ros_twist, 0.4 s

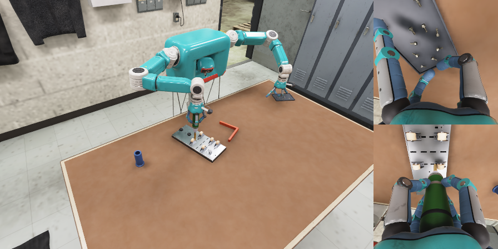R 415 -366 174, 0 -3 -100, -58 -82 2, 27, tips 0 -21 121, 22 0 122, 0 19 123, -19 0 122. L 435 448 26, 0 -1 -100, 95 -33 0, 9, tips 0 11 111, 91 0 113, 0 -11 111, -95 0 110. Base. Camera 1071 -954 895, -60 48 -65, 63 78 0

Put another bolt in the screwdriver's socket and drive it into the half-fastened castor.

right_twist: {linear: {x: 0.000, y: 0.001, z: -0.010}, angular: {x: 0.00, y: 0.00, z: 0.00}}
right_gripper: {position: 0.013}
right_thumb: {thumb_x: 0.000, thumb_y: 0.000, thumb_z: 0.000}
right_index: {index_x: 0.000, index_y: 0.000, index_z: 0.000}
right_middle: {middle_x: 0.000, middle_y: 0.000, middle_z: 0.000}
right_ring: {ring_x: 0.000, ring_y: 0.000, ring_z: 0.000}
left_twist: {linear: {x: 0.000, y: 0.000, z: 0.000}, angular: {x: 0.00, y: 0.00, z: 0.00}}
left_gripper: {position: 0.010}
left_thumb: {thumb_x: 0.000, thumb_y: 0.000, thumb_z: 0.000}
left_index: {index_x: 0.000, index_y: 0.000, index_z: 0.000}
left_middle: {middle_x: 0.000, middle_y: 0.000, middle_z: 0.000}
left_ring: {ring_x: 0.000, ring_y: 0.000, ring_z: 0.000}
cmd_vel: {linear: {x: 0.000, y: 0.000}, angular: {z: 0.000}}
